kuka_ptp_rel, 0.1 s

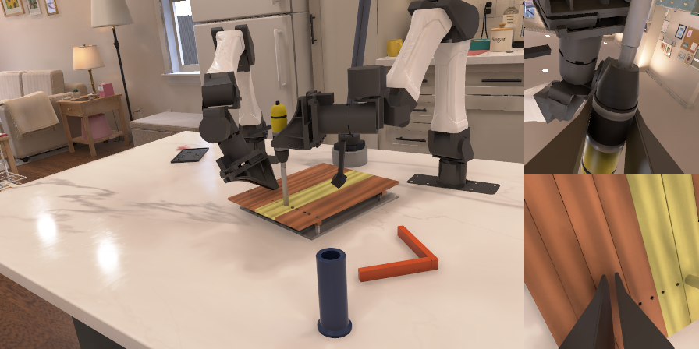R joints 31 29 89 52 66 51, 356 -9 56, -7 43 -90, 32 86 39, 8. L joints 14 2 137 -49 32 0, 413 61 179, 30 -95 0, 95 30 0, 32. Camera 1110 585 411, -73 -60 -32, -61 79 -10

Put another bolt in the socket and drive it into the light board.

R: GRIP(7.7)
L: PTP_REL {A1 0.01, A2 0.00, A3 -0.03, A4 0.07, A5 0.00, A6 -0.02}
L: GRIP(26.5)
